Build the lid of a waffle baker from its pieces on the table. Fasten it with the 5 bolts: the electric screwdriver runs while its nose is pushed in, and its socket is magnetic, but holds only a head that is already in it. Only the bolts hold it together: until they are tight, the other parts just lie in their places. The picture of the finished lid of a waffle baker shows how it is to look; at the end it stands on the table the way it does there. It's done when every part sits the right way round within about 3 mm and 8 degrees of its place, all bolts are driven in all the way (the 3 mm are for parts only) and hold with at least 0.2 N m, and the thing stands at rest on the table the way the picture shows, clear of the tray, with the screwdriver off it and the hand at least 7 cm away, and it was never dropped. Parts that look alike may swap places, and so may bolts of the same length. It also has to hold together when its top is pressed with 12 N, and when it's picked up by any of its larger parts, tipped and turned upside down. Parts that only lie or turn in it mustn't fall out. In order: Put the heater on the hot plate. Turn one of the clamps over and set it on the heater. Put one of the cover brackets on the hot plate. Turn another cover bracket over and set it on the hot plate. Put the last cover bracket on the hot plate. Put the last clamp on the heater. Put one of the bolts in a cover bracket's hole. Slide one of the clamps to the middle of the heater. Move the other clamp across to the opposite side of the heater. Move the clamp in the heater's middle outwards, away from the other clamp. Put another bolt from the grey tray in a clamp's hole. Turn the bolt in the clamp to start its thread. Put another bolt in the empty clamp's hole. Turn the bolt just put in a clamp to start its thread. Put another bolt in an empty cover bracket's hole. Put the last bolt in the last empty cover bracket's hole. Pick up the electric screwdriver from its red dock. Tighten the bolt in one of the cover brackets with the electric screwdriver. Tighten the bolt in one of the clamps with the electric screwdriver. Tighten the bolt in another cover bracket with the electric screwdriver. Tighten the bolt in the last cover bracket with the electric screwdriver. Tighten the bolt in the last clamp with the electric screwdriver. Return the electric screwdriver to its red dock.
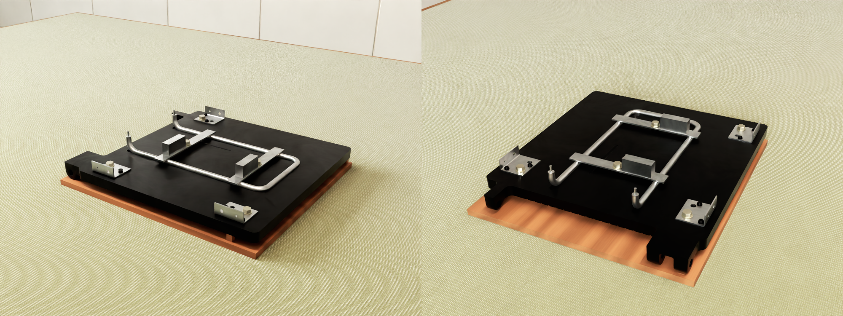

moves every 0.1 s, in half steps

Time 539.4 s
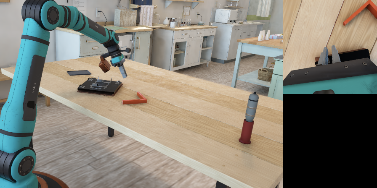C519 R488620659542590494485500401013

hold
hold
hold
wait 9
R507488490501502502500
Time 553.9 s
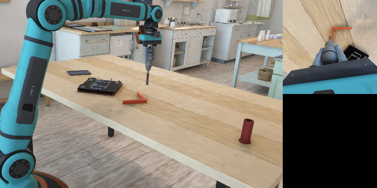C519 R516584622501600500416500445037

R409498593
R412500591
R412502591
R414502592
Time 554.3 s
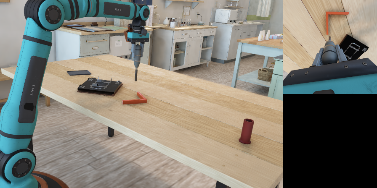C519 R501584638501600500416500445037

R410500591
R408500588
R409500586
R416506584
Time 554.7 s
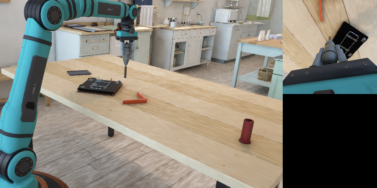C519 R485585654501600500416500445037

R425512581
R439522568
R454528551
R469530535
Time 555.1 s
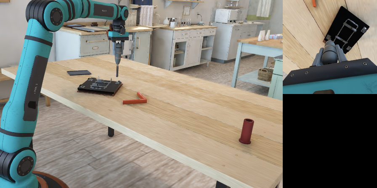C519 R474589667501600500416500445037

R481526522
R489516509
R496506501
hold
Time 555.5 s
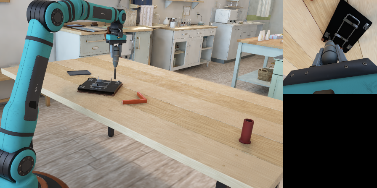C519 R471594670500600500416500445037

hold
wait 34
R502496499
R512496501
R521498506
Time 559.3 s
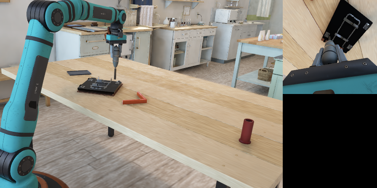C519 R471594670500600500416500445037

R524504505
R518512503
R509512498
R502508499
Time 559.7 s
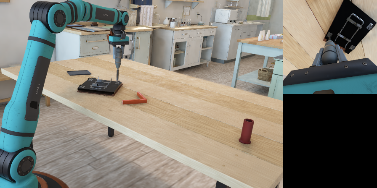C519 R475596672500600500416500445037

R501504498
R501504498
R501506498
R501508498
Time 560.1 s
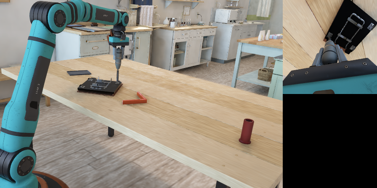C519 R475597672500600500416500445037

R501510498
R501510498
R499510498
hold
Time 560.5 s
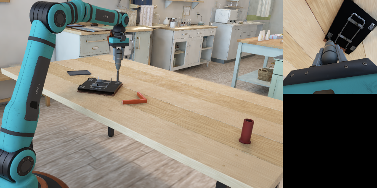C519 R475598672500600500416500445037

R498508499
hold
R501508498
R501508498
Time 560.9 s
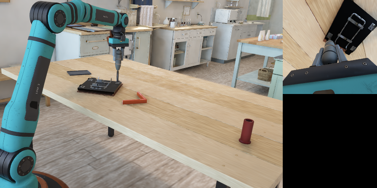C519 R475599672501600500416500445037

hold
R501510498
hold
hold
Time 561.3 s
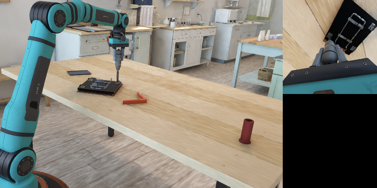C519 R475599672500600500416500445037

R499512498
hold
hold
hold
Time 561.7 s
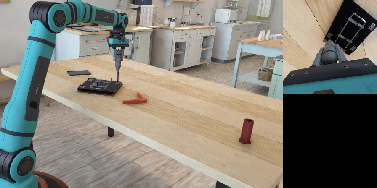C519 R475599672501600500416501445037

hold
hold
hold
hold
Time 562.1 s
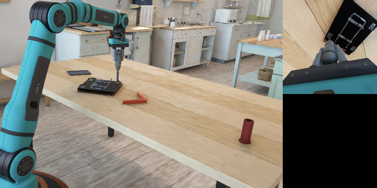C519 R475599672501600500416501445037

hold
hold
hold
hold
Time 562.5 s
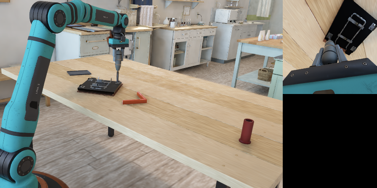C519 R475599672501600500416501445037

hold
hold
hold
hold
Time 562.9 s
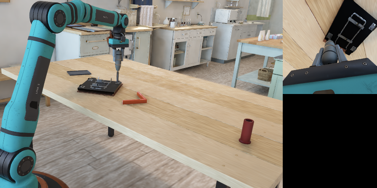C519 R475599672501600500416501445037

hold
hold
hold
hold
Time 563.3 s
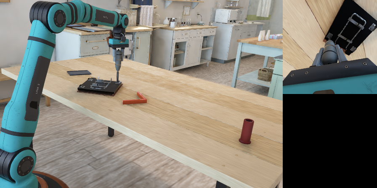C519 R475600672500600500417501444037

hold
hold
hold
hold
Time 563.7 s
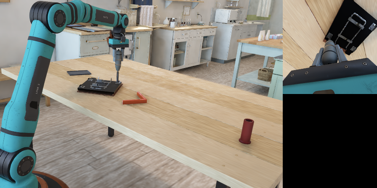C519 R475600672500600500416501445037

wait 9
R501502498
R500494500
R501484498
R501478498
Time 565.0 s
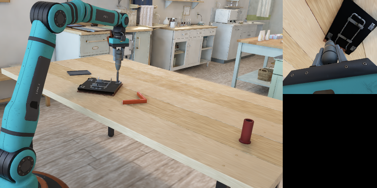C519 R475599672500600500416500445037

R499474498
R499464498
R489464495
R471466492
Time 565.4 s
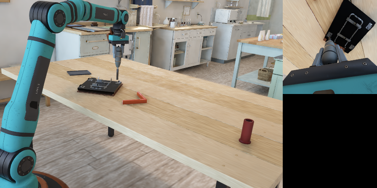C519 R474594672500600500416500445037

R451472490
R433480485
R430490482
R435496481
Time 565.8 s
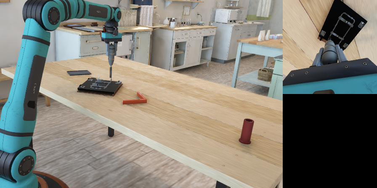C519 R463591670501600500416501445037

R449498483
R464500488
R477500492
hold
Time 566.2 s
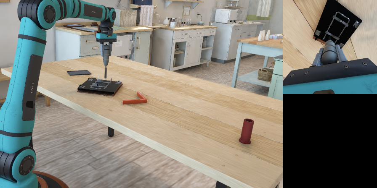C519 R457592668500600500416500445037

R497496497
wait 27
R497496495
R491500489
R483504485
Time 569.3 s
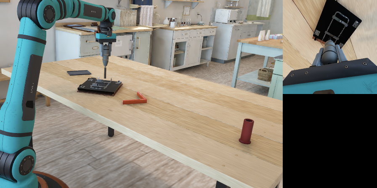C519 R456593668500600500416500445037

R483508485
R488510490
R493510494
R497508497
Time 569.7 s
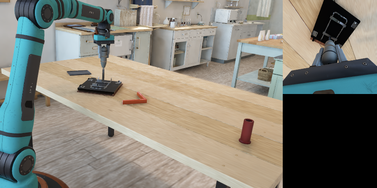C519 R454595666500600500416500445037

R497506497
R499506498
R499508498
R501510498
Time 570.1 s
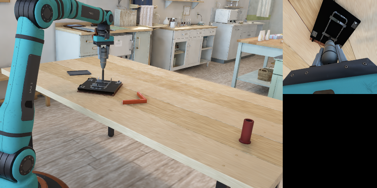C519 R454596666501600500416501445037

R501510498
R501510498
hold
R500510500
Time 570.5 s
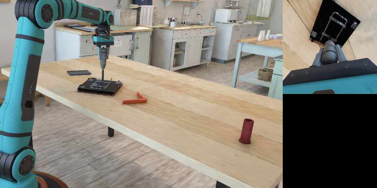C519 R453597666500600500416500445037

hold
R501512498
R500514500
hold
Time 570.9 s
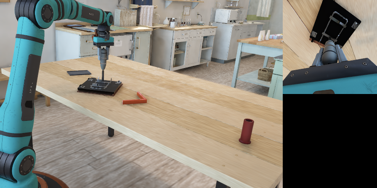C519 R454598666500600500416500445037

R501510498
R501512498
hold
hold
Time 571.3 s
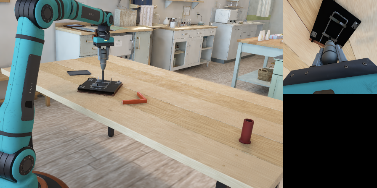C519 R454598666500600500416500445037

R500514500
hold
hold
R501514498
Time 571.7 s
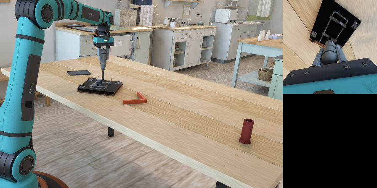C519 R454598666500600500416500445037

hold
hold
hold
hold
